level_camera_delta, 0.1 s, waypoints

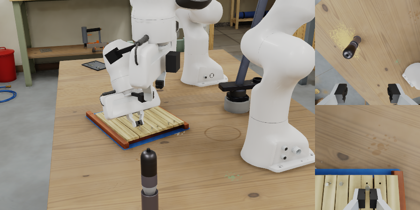R -75 562 1147, 30 84 -46, -84 0 -55, 6. L -11 296 771, 0 100 0, 31 0 95, 60. Camera 625, -1 40 92, 100 2 0

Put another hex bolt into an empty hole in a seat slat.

R500514501500500500494 L500500500
